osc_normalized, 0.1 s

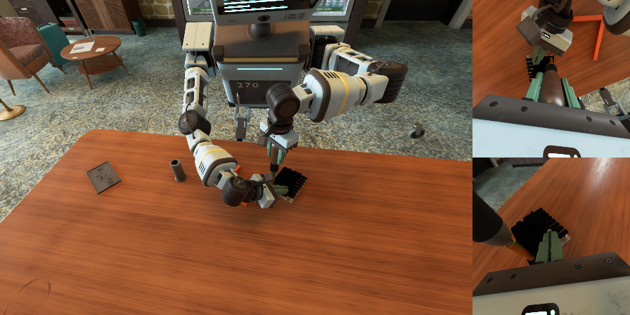R 545 104 42, -41 76 -50, 88 47 1, 3. L 514 66 184, 0 0 -100, -73 -69 0, 34. Base. Camera 997 17 717, -66 -11 -74, -10 99 -5

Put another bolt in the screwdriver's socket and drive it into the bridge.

[0.000, 0.000, 0.000, 0.000, 0.000, 0.000, 1.00, 0.001, -0.002, 0.065, 0.000, 0.000, 0.000, 1.00, 0.000, 0.000, 0.000]
